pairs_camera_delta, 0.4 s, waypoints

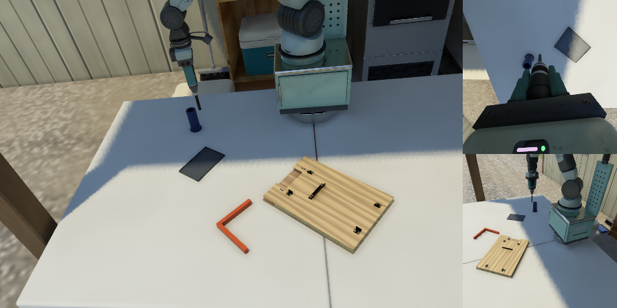R -137 -261 1264, 17 73 66, 10 66 -75, 36. Camera 1654, -16 -73 -67

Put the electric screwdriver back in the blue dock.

position x=-41 y=-23 z=+52 rotation rx=+0.3 ry=+0.4 rz=+0.8 grip=-36
